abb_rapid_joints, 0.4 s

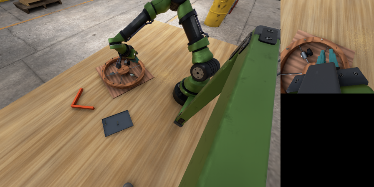R joints 22 47 59 104 -101 110 103, 391 21 92, -2 -59 -80, -97 -18 16, 16. Camera 23 444 534, 34 -44 -83, -79 -61 0
MoveAbsJ [21.8,47.2,58.7,103.6,-101.1,109.8,102.6], vmax, fine, tool0;
g_MoveTo 16.1;

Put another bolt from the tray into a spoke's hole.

MoveAbsJ [16.8,44.9,59.0,105.6,-99.3,110.6,89.2], vmax, fine, tool0;
g_MoveTo 19.1;
